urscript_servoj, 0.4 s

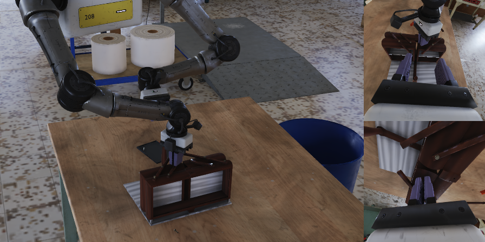R joints 54 7 -91 73 56 -75 139, 468 35 183, 0 0 -100, 93 37 0, 6. L joints 34 37 -108 126 -47 -83 -83, 308 81 274, 90 -25 -36, -27 -96 0, 54. Torso joints 583. Base. Camera 1778 -906 1174, -71 52 -46, 58 81 2
servoj([0.9357, 0.1197, -1.5950, 1.2680, 0.9827, -1.3122, 2.4331]) # right
rq_move(239) # right
servoj([0.5958, 0.6508, -1.8935, 2.1917, -0.8241, -1.4550, -1.4547]) # left
rq_move(108) # left
set_torso([0.583])
set_base([0.000, 0.000, 0.0000])

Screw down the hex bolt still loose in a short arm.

servoj([1.0237, 0.1143, -1.7365, 1.2740, 1.0836, -1.2232, 1.5318]) # right
rq_move(198) # right
servoj([0.5961, 0.6512, -1.8933, 2.1935, -0.8235, -1.4560, -1.4557]) # left
set_base([0.000, 0.000, -0.0004])
